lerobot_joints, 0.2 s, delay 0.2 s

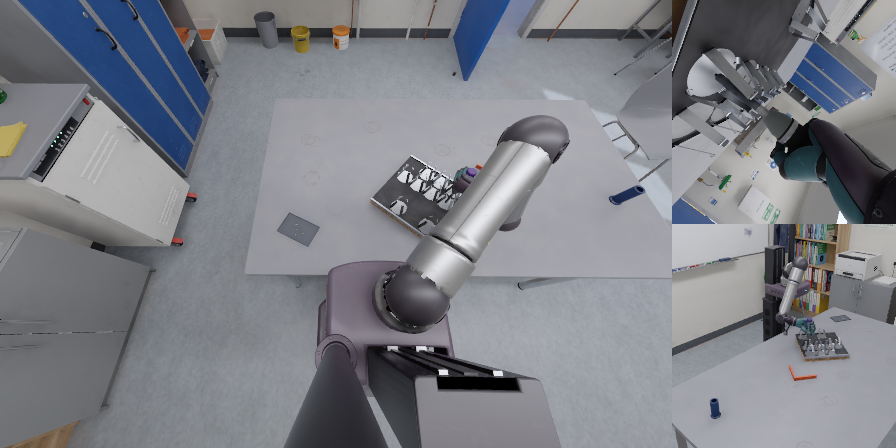R joints 39 68 -22 93 -67 -92 -67, 537 -317 168, 96 -27 -10, 26 96 -13, 0, tips 35 64 103, 20 37 68, 6 36 68, -9 32 64, -22 31 61. Torso joints 743. Base. Camera 2 153 845, 41 1 -91, 1 -100 0
{"j1.pos": 38.9, "j2.pos": 68.3, "j3.pos": -21.7, "j4.pos": 93.4, "j5.pos": -66.7, "j6.pos": -92.3, "j7.pos": -67.1, "grip.pos": 0, "thumb_x.pos": 35.0, "thumb_y.pos": 63.7, "thumb_z.pos": 102.7, "index_x.pos": 19.8, "index_y.pos": 37.0, "index_z.pos": 68.3, "middle_x.pos": 5.5, "middle_y.pos": 35.5, "middle_z.pos": 68.1, "ring_x.pos": -9.1, "ring_y.pos": 31.8, "ring_z.pos": 63.8, "little_x.pos": -21.5, "little_y.pos": 30.7, "little_z.pos": 61.3, "t1.pos": 742.5, "forward.pos": 0.0, "left.pos": 0.0, "turn_left.pos": 0.0}

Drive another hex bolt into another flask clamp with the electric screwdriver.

{"j1.pos": 38.7, "j2.pos": 68.2, "j3.pos": -21.6, "j4.pos": 93.3, "j5.pos": -66.6, "j6.pos": -92.0, "j7.pos": -66.7, "grip.pos": 0, "thumb_x.pos": 33.9, "thumb_y.pos": 66.0, "thumb_z.pos": 101.3, "index_x.pos": 20.0, "index_y.pos": 44.0, "index_z.pos": 56.6, "middle_x.pos": 5.0, "middle_y.pos": 44.5, "middle_z.pos": 61.0, "ring_x.pos": -9.9, "ring_y.pos": 41.5, "ring_z.pos": 55.0, "little_x.pos": -21.0, "little_y.pos": 39.3, "little_z.pos": 48.5, "t1.pos": 742.4, "forward.pos": -0.1, "left.pos": -0.1, "turn_left.pos": 0.0}
